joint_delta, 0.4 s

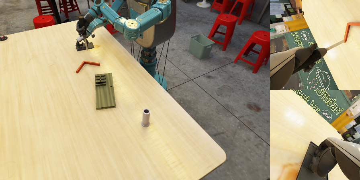R joints 36 24 -39 99 2 -84 58, 555 -203 0, 3 -1 -100, 94 -34 3, 3, tips 18 34 106, 18 60 108, 6 43 74. L joints 90 23 -73 104 24 -96 -1, 616 130 291, 52 68 -51, -73 67 15, 0, tips 65 -96 79, 21 -37 81, 5 -34 71. Torso joints 255. Base. Camera 839 1181 833, -36 -61 -71, -87 50 1

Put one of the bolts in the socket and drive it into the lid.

R499500500498499503501497t500505500i501495500m500500500 L500500502500503500500500t500501501i501500493m500497492 B500500500
